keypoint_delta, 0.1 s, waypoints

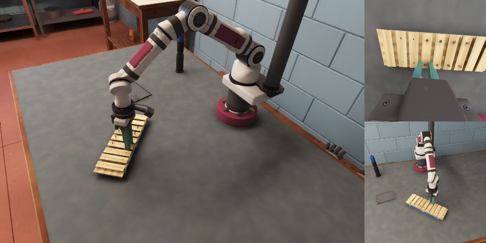R -161 638 607, 0 100 0, 20 0 98, 16. Camera 685, 3 66 75, 100 -4 0

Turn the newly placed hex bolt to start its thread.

R500500500521500502479500497
